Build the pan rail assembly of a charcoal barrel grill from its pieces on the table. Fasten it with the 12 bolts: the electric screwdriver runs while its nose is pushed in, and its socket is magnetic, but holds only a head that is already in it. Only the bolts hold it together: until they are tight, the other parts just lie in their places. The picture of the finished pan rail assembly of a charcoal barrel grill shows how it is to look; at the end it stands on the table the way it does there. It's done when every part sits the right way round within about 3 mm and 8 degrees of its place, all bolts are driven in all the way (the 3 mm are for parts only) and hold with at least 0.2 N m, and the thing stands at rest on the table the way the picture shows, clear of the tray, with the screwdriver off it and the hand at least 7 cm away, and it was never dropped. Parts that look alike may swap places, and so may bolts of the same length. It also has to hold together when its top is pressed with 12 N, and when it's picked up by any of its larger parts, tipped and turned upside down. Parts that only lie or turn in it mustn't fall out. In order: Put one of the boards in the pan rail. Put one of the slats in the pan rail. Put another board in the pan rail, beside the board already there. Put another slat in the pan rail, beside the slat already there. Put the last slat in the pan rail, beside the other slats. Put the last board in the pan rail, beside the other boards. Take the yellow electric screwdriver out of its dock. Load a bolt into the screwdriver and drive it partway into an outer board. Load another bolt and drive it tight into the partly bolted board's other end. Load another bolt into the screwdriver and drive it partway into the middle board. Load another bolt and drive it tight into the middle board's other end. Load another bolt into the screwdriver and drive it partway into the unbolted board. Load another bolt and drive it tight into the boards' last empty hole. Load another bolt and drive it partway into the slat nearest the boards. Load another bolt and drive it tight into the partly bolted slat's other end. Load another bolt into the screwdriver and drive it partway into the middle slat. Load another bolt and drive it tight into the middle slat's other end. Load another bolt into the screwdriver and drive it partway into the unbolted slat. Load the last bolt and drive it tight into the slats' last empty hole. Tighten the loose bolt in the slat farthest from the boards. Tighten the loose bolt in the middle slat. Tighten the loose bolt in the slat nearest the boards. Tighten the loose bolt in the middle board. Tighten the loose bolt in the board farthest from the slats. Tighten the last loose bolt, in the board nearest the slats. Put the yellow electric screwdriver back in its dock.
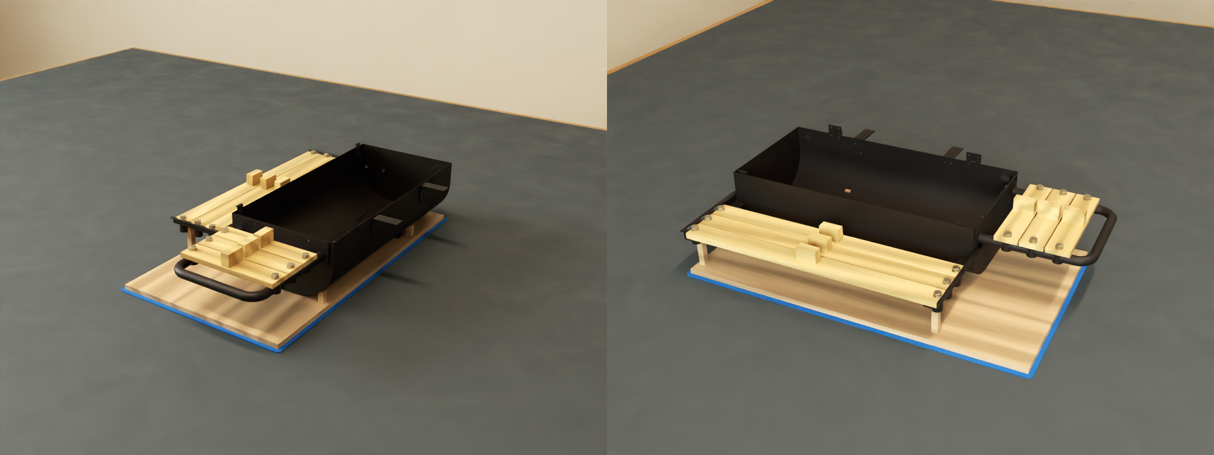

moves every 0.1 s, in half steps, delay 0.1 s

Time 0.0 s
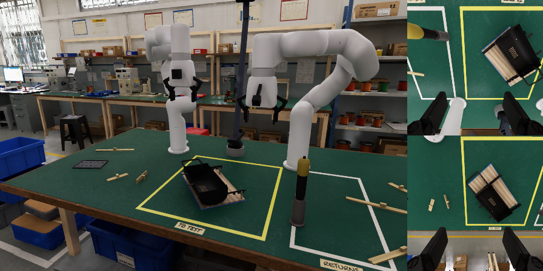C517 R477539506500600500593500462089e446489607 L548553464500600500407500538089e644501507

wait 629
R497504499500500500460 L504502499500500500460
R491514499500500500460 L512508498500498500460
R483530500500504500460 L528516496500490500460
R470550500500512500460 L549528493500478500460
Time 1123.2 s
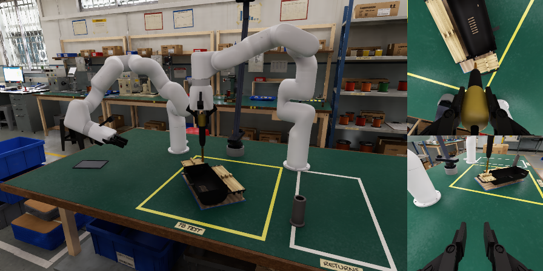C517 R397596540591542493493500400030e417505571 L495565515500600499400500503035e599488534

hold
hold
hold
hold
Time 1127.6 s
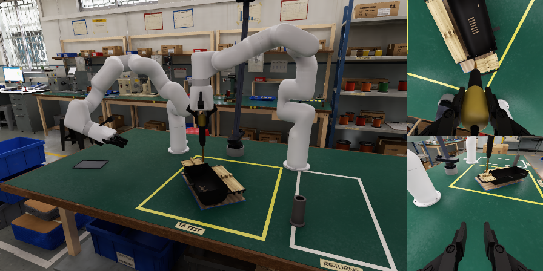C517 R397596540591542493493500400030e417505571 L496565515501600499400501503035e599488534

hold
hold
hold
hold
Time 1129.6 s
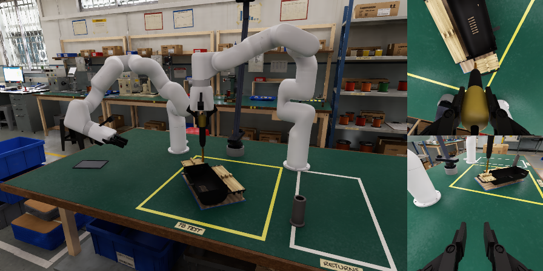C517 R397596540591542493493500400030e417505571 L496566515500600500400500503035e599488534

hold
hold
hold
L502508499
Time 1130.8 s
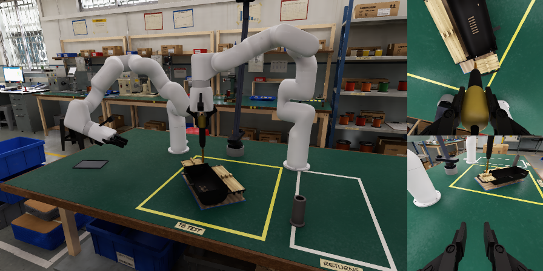C517 R397596540591542493493500400030e417505571 L495567515501600500400501503035e599488533

L500508500
hold
hold
hold
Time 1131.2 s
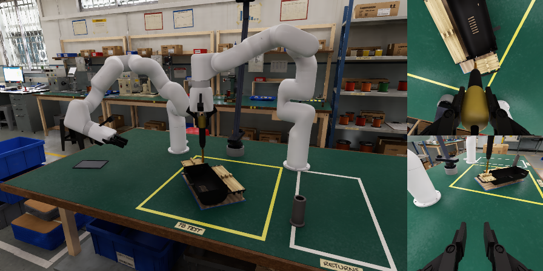C517 R397596540591542493493500400030e417505571 L495567515501600500400501503035e599488533

hold
hold
hold
hold
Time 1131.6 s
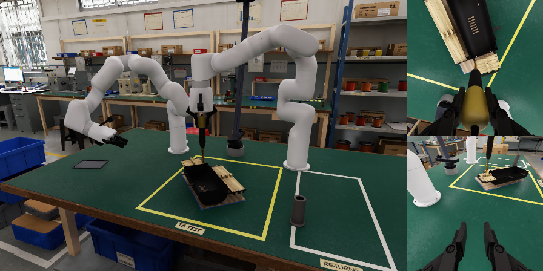C517 R397596540591542493493500400030e417505571 L495567515501600499400501502035e599488533

L502506499
hold
L502508499
hold
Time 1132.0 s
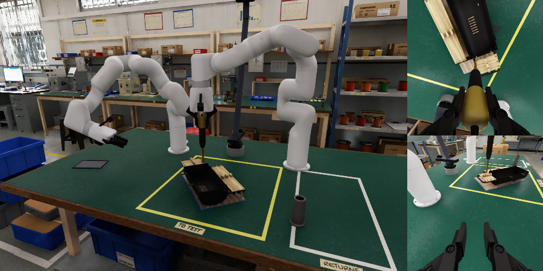C517 R397596540591542493493500400030e417505571 L495567515501600499400501503035e599488533

hold
hold
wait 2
L500508500
hold
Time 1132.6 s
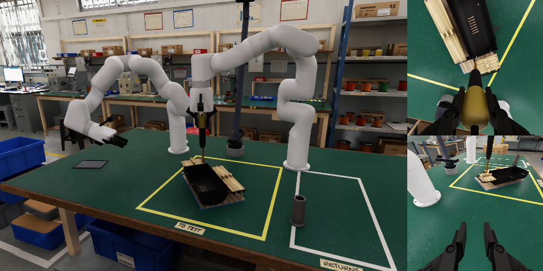C517 R397596540591542493493500400030e417505571 L495567515501600500400501503035e599488533

L502508499
L502508499
L502510499
hold
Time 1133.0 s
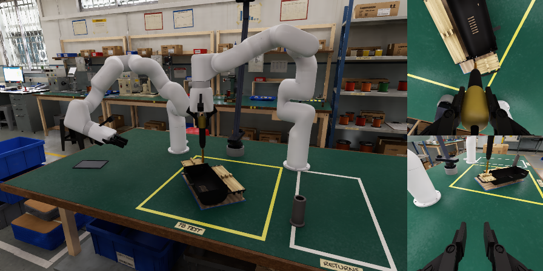C517 R397596540591542493493500400030e417505571 L495567515501600500400501503035e599488533

hold
hold
hold
L503508501
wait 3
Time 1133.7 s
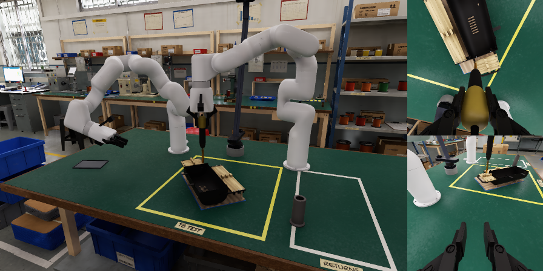C517 R397596540591542493493500400030e417505571 L496567515500600499400500503035e599488534

hold
hold
L502506499
L502498499
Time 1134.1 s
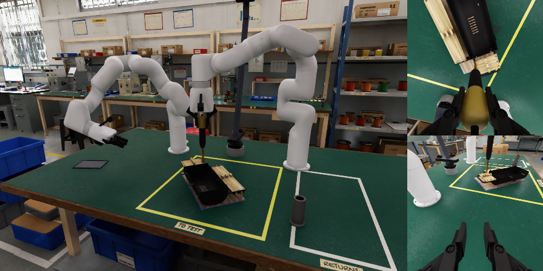C517 R397596540591542493493500400030e417505571 L496567515500600499400500503035e599488534

L502484499
L504464499
L517446494
L533438486
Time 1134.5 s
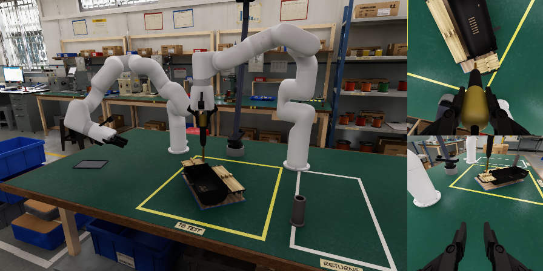C517 R397596540591542493493500400030e417505571 L498560514500600499400501503035e601488535

L545466484
L540506488
L530536494
L521546494
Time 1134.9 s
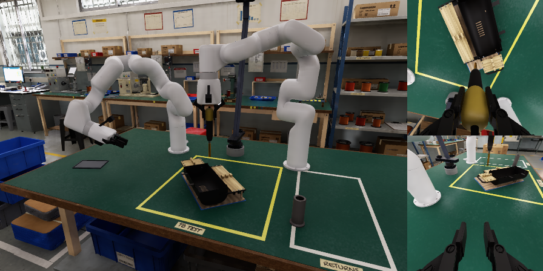C517 R397596540591542493493500400030e417505571 L505562512501600500400501503035e607488540

L512532498
L508522499
L506514498
hold
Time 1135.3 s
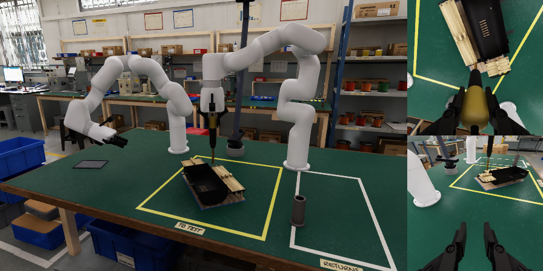C517 R397596540591542493493500400030e417505571 L507567512501600500400501503035e608488541

hold
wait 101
L500502500
L500506500
L500510500
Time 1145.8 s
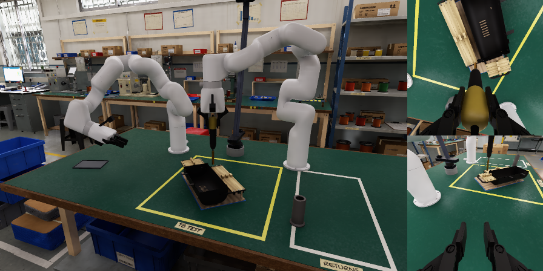C517 R397596540591542493493500400030e417505571 L507568512501600499400501503035e608488541

L497508499
L500504500
L500502500
L500502500
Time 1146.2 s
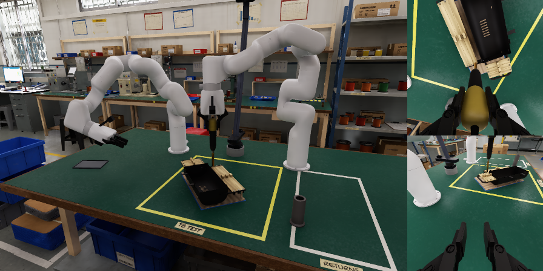C517 R397596540591542493493500400030e417505571 L507570511501600499400501503035e608488541

L500502500
L500502500
hold
hold
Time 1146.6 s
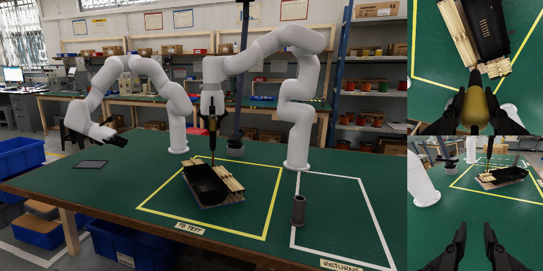C517 R397596540591542493493500400030e417505571 L507570511501600499400501503035e607488540

hold
hold
hold
hold
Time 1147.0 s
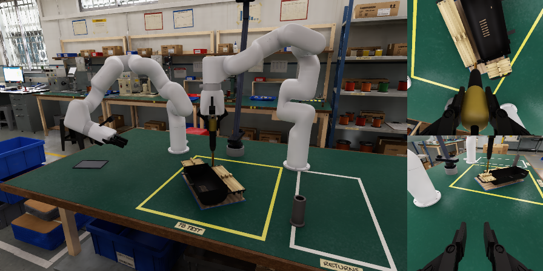C517 R397596540591542493493500400030e417505571 L507570511501600499400501503035e607488540

hold
hold
hold
hold
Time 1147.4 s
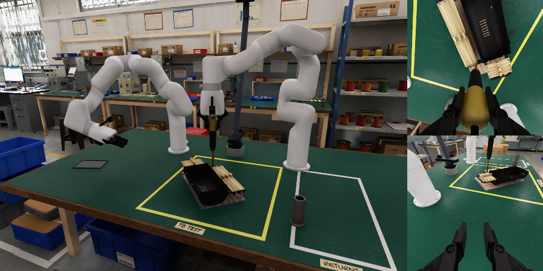C517 R397596540591542493493500400030e417505571 L507570511501600499400501503035e608488540

hold
hold
hold
hold
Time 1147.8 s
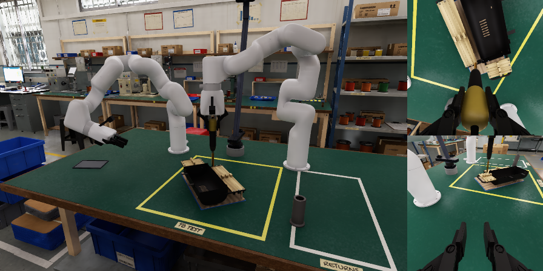C517 R397596540591542493493500400030e417505571 L507570511501600499400501503035e608488540

hold
hold
hold
hold
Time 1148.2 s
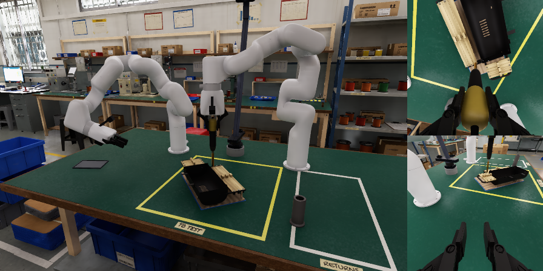C517 R397596540591542493493500400030e417505571 L507570511501600499400501503035e608488540

hold
hold
hold
hold
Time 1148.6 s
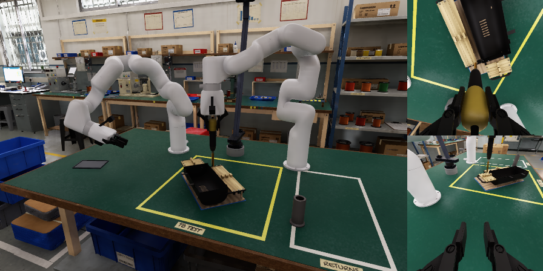C517 R397596540591542493493500400030e417505571 L507570511501600499400501503035e608488540

hold
hold
hold
hold
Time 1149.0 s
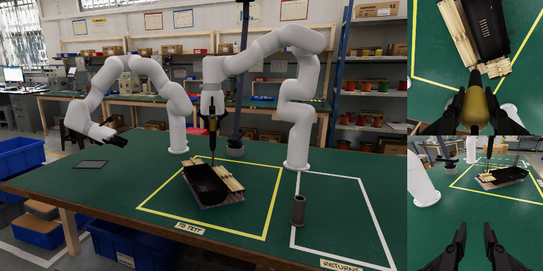C517 R397596540591542493493500400030e417505571 L507570511501600499400501503035e608488540

hold
hold
hold
L500504500
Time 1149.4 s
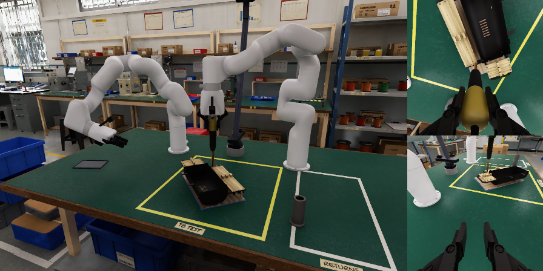C517 R397596540591542493493500400030e417505571 L507570511501600499400501503035e608488540

L500508500
L500510500
L500512500
hold
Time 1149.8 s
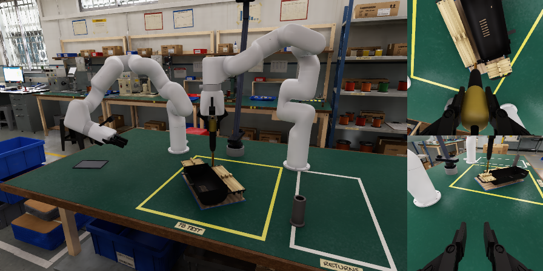C517 R397596540591542493493500400030e417505571 L507570511501600500400501503035e607488540

L502510499
hold
hold
hold
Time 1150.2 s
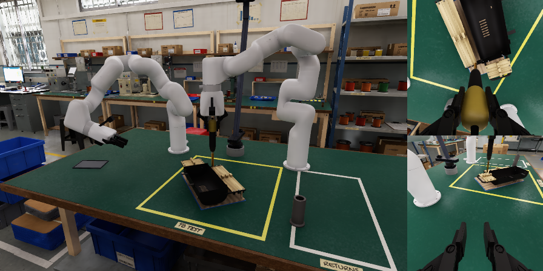C517 R397596540591542493493500400030e417505571 L507571512500600500400500504035e607488540

hold
hold
hold
hold
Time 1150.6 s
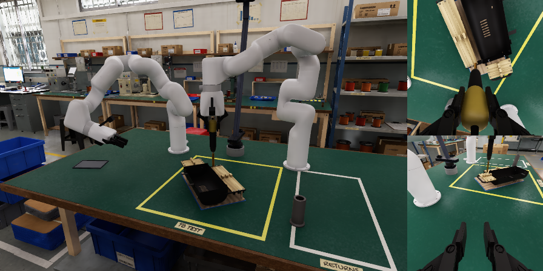C517 R397596540591542493493500400030e417505571 L507571511500600499400500503035e607488540

L504510501
hold
hold
L501510502
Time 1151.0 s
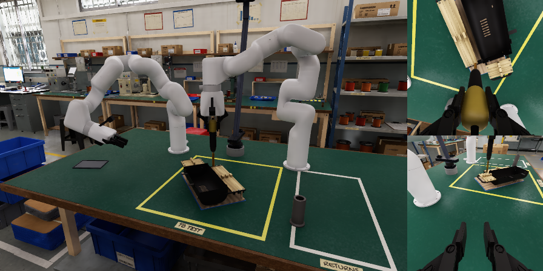C517 R397596540591542493493500400030e417505571 L507571512500600500400500503035e607488540

hold
hold
L499512498
hold
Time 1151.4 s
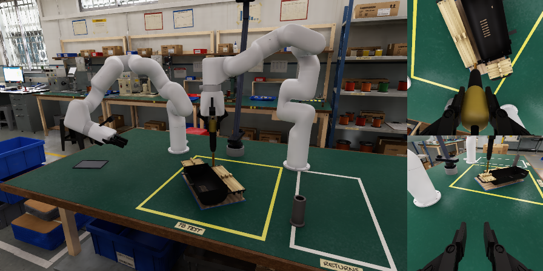C517 R397596540591542493493500400030e417505571 L507571512500600499400500503035e607488540

hold
hold
hold
hold
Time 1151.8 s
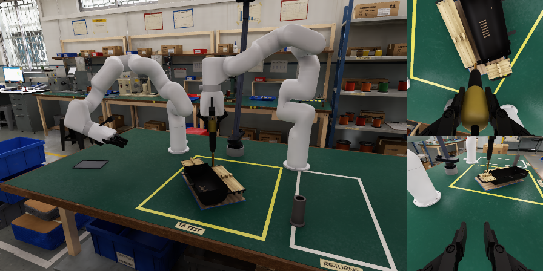C517 R397596540591542493493500400030e417505571 L506571512500600499400500503035e607488540

hold
hold
L501514504
hold
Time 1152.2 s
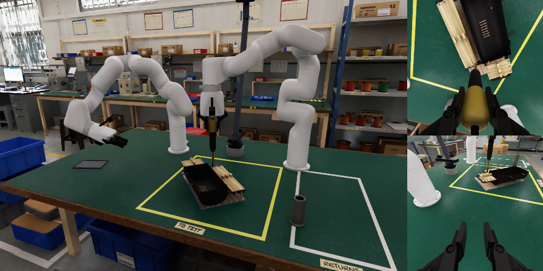C517 R397596540591542493493500400030e417505571 L507571512500600500400500503035e608488540

hold
hold
hold
L503514503
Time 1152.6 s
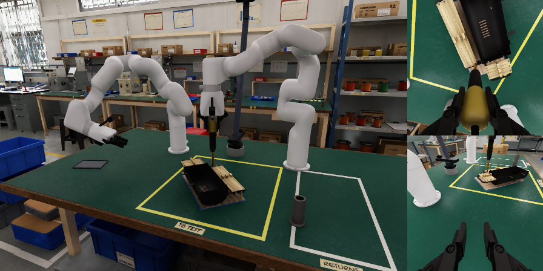C517 R397596540591542493493500400030e417505571 L507571512500600499400500503035e608488540

hold
hold
hold
hold
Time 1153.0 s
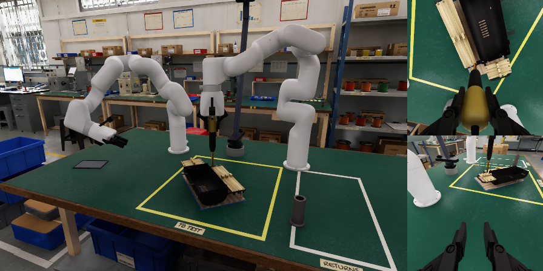C517 R397596540591542493493500400030e417505571 L507571512501600500400501503035e608488540

hold
L500516500
hold
hold
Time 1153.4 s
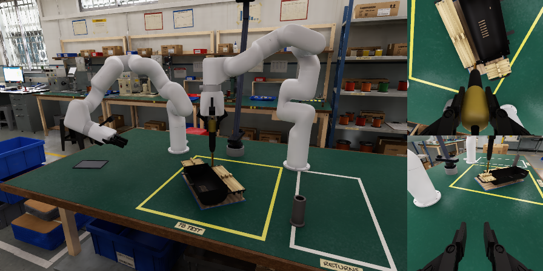C517 R397596540591542493493500400030e417505571 L506571512500600500400500504035e607488540

hold
hold
hold
hold
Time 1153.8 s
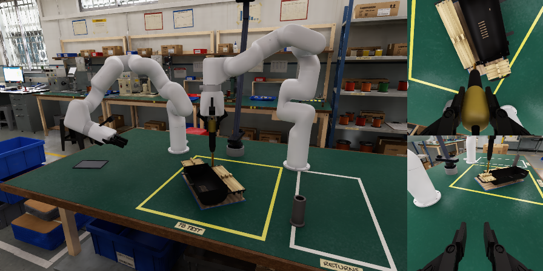C517 R397596540591542493493500400030e417505571 L507571512500600499400500503035e608488541

hold
hold
hold
L507510502
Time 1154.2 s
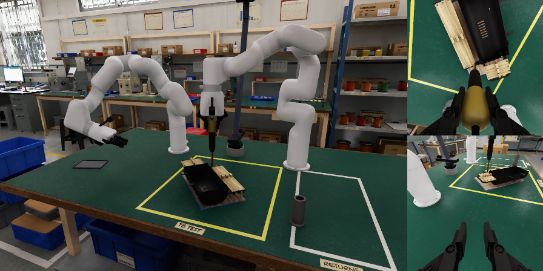C517 R397596540591542493493500400030e417505571 L506571512499600499400499504035e608488541

L506504498
L503490503
L505478509
L513480506
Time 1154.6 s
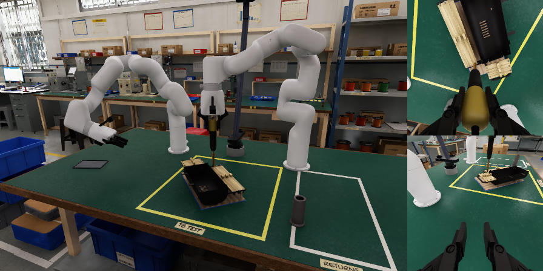C517 R397596540591542493493500400030e417505571 L508570512501600499400501503035e608488541

L518478502
L519492506
L517500505
hold
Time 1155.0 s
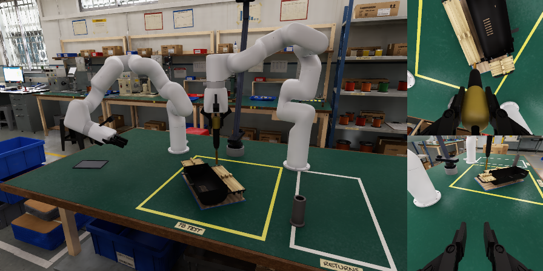C517 R397596540591542493493500400030e417505571 L511567513500600500400500503035e612488544

hold
L500496500
hold
hold
hold
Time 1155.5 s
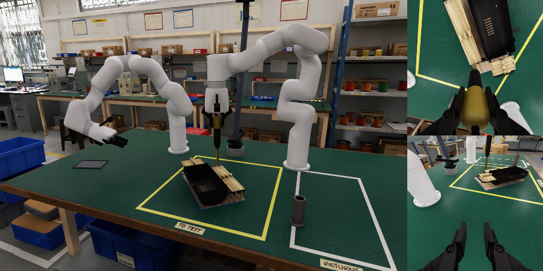C517 R397596540591542493493500400030e417505571 L512567513501600499400501503035e612488544

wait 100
L498502501
L496508499
L496510499
L496508499
hold
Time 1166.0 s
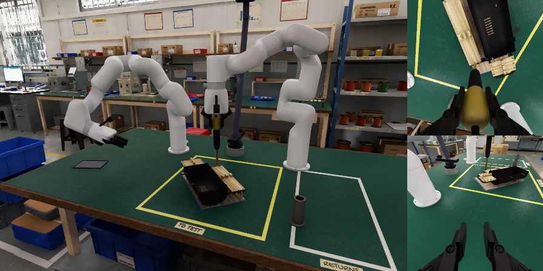C517 R397596540591542493493500400030e417505571 L511569513500600499400501503035e611488543

L500504500
hold
L500502500
hold
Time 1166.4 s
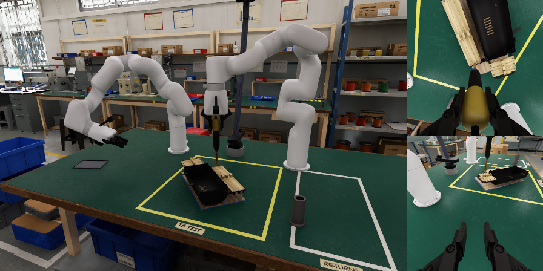C517 R397596540591542493493500400030e417505571 L511570513501600499400501503035e611488543

hold
hold
hold
hold
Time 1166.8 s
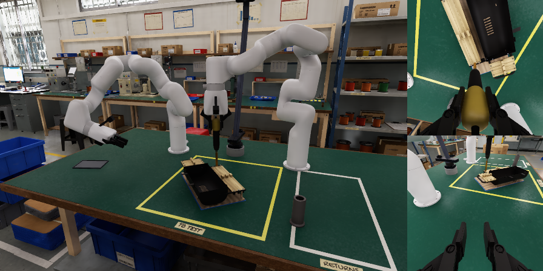C517 R397596540591542493493500400030e417505571 L511570513501600499400501503035e611488543

hold
Le504498488
hold
hold
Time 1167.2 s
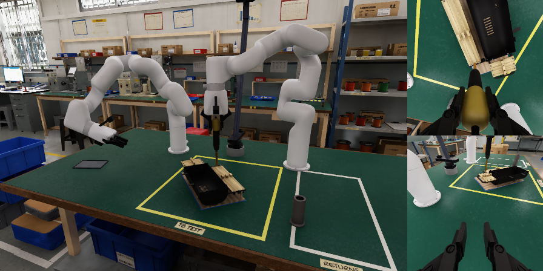C517 R397596540591542493493500400030e417505571 L511570513501600499400501503035e611488542

hold
hold
hold
hold
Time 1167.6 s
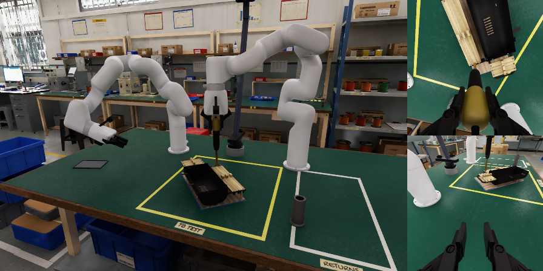C517 R397596540591542493493500400030e417505571 L511570513501600499400501503035e611488542

hold
hold
hold
hold
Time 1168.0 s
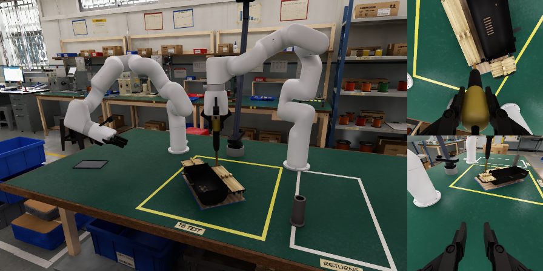C517 R397596540591542493493500400030e417505571 L511570513501600499400501503035e611488542

hold
hold
hold
hold
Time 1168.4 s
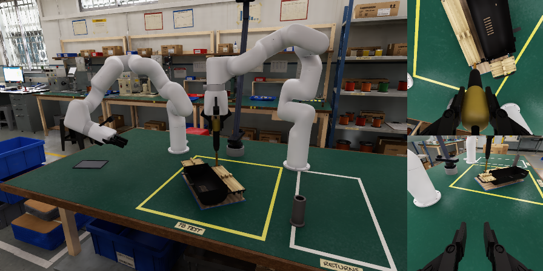C517 R397596540591542493493500400030e417505571 L511570513501600499400501503035e611488542

hold
hold
hold
hold
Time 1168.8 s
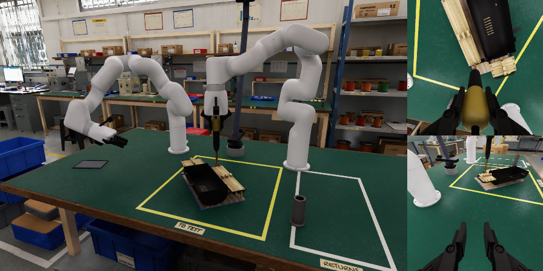C517 R397596540591542493493500400030e417505571 L511570513501600499400501503035e611488542

hold
hold
hold
hold
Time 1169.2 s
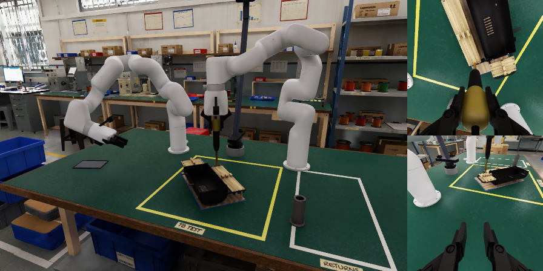C517 R397596540591542493493500400030e417505571 L511570513501600499400501503035e611488542

hold
hold
hold
hold
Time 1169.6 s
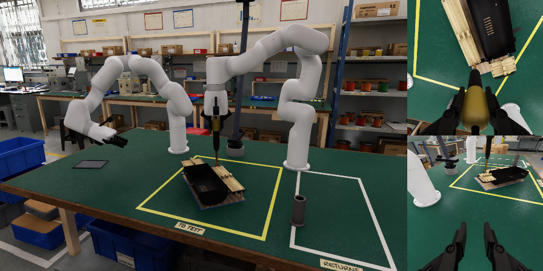C517 R397596540591542493493500400030e417505571 L511570513501600499400501503035e611488542

hold
hold
hold
hold
